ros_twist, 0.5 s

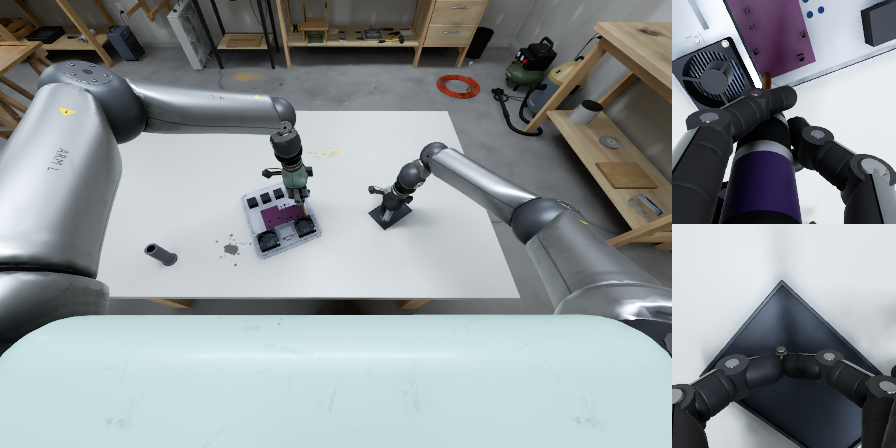R 587 -178 24, 9 20 -98, 99 -13 6, 0, tips 0 -9 128, 23 87 141, 0 5 131, -23 84 142. L 596 119 129, 6 -3 -100, 100 -1 6, 24, tips 0 9 144, 23 -1 147, 0 -33 146, -23 10 140. Base. Head 0 60. Camera 122 -1 749, 50 0 -87, 0 -100 0

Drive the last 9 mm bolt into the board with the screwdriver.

right_twist: {linear: {x: 0.000, y: -0.001, z: 0.026}, angular: {x: 0.00, y: 0.00, z: 0.00}}
right_gripper: {position: 0.000}
right_thumb: {thumb_x: 0.000, thumb_y: 0.000, thumb_z: 0.000}
right_index: {index_x: 0.000, index_y: 0.000, index_z: 0.000}
right_middle: {middle_x: 0.000, middle_y: 0.000, middle_z: 0.000}
right_ring: {ring_x: 0.000, ring_y: -0.006, ring_z: 0.003}
left_twist: {linear: {x: 0.000, y: 0.000, z: -0.001}, angular: {x: 0.00, y: 0.00, z: 0.00}}
left_gripper: {position: 0.009}
left_thumb: {thumb_x: 0.000, thumb_y: 0.000, thumb_z: 0.000}
left_index: {index_x: 0.000, index_y: 0.000, index_z: 0.000}
left_middle: {middle_x: 0.000, middle_y: 0.000, middle_z: 0.000}
left_ring: {ring_x: 0.000, ring_y: 0.000, ring_z: 0.000}
cmd_vel: {linear: {x: 0.000, y: 0.000}, angular: {z: 0.000}}
head: {pan: 0.00, tilt: 0.00}
